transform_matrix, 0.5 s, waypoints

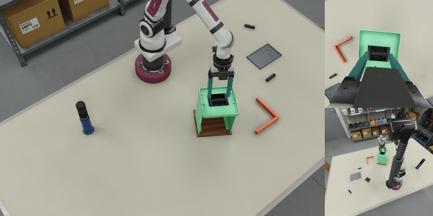R 392 25 980, 22 -14 -97, -54 -84 0, 60. Camera 899 -643 2135, -43 33 -84, 61 79 0
matrix: 0.811 -0.543 0.220 0.392 -0.524 -0.840 -0.141 0.025 0.261 -0.002 -0.965 0.980; gripper: 0.060

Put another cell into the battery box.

matrix: 0.814 -0.539 0.217 0.392 -0.520 -0.842 -0.144 0.027 0.260 0.004 -0.965 0.994; gripper: 0.068
